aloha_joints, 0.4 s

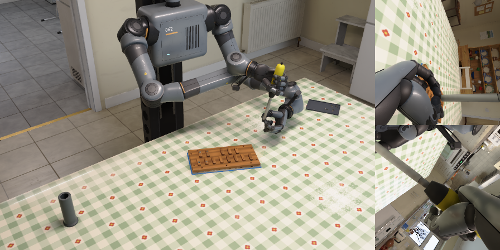R joints 50 18 -58 97 -14 -51 -32, 652 121 273, 99 -14 -5, 13 97 -22, 0, tips 38 58 105, 24 36 71, 6 36 70, -12 32 64. L joints 17 12 7 84 91 -79 47, 581 95 110, -26 -93 24, -79 35 50, 0, tips 18 -41 107, 24 -52 108, 6 -44 68, -13 -41 61. Torso joints 598. Base. Camera 1553 -824 950, -72 43 -55, 52 86 -2
[0.294, 0.207, 0.116, 1.474, 1.594, -1.374, 0.819, 0.00, 0.018, -0.041, 0.107, 0.024, -0.052, 0.108, 0.006, -0.044, 0.068, -0.013, -0.041, 0.061, 0.880, 0.320, -1.021, 1.693, -0.242, -0.890, -0.554, 0.00, 0.038, 0.058, 0.105, 0.024, 0.036, 0.071, 0.006, 0.036, 0.070, -0.012, 0.032, 0.064, 0.598, 0.000, 0.000, 0.000]

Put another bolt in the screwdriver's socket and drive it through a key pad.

[0.293, 0.207, 0.115, 1.476, 1.594, -1.374, 0.819, 0.00, 0.018, -0.042, 0.106, 0.024, -0.049, 0.106, 0.006, -0.044, 0.068, -0.013, -0.041, 0.061, 0.886, 0.318, -1.019, 1.695, -0.230, -0.895, -0.558, 0.00, 0.037, 0.062, 0.103, 0.024, 0.043, 0.057, 0.008, 0.046, 0.057, -0.012, 0.044, 0.054, 0.599, 0.000, 0.000, 0.000]
